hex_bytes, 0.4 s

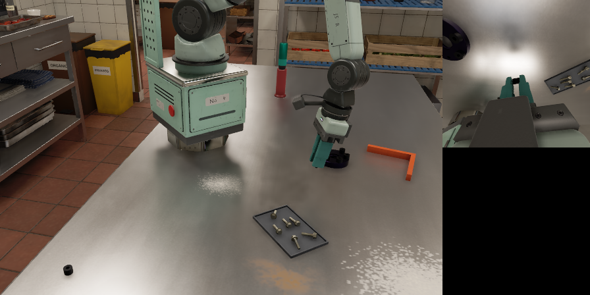R 239 479 857, -21 98 -1, 4 0 -100, 15. Camera 1318, 0 46 89, 100 0 0

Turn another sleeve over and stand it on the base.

A0D40B7548A65369B0FF3
